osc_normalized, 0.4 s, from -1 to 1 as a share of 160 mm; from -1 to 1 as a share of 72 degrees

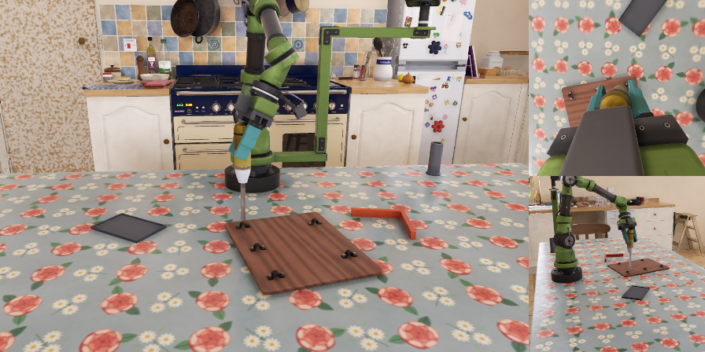R 356 -52 198, 13 -43 -90, -97 -22 -4, 41. Camera 1259 -83 433, -95 9 -31, 9 100 1

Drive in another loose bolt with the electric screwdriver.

[-0.006, 0.018, -0.031, 0.000, 0.000, 0.000, 0.97]
